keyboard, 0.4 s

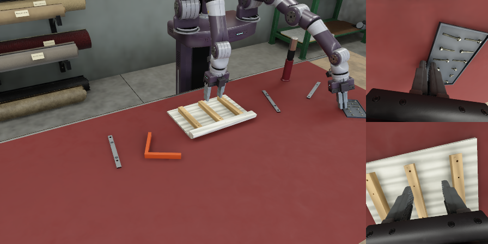R 139 708 1193, -6 99 12, 89 0 46, 56. L 726 763 1215, 25 94 -25, 97 -26 -1, 8. Base. Camera 1543, 1 58 81, 100 -1 0

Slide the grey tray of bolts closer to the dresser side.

L> f2
